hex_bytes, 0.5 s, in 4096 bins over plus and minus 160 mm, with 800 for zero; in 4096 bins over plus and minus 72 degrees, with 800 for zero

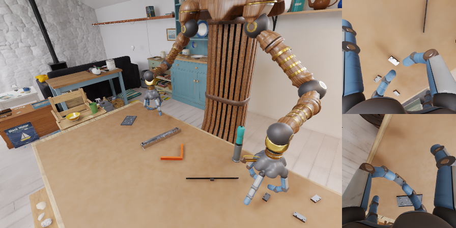R -191 640 1253, 0 100 0, -85 0 -53, 33, tips 0 -27 163, 115 0 177, 0 26 163, -115 0 177. L 369 672 499, -1 100 1, -61 -1 79, 33, tips 0 26 163, 141 0 162, 0 -26 163, -146 0 158. Base. Camera 737, -4 49 87, 100 7 0

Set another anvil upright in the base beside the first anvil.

800800800800800800E848008008008008008008008008008008008007B56DC8007F97FC79FD4F800800800800800800800800800800800800800800800
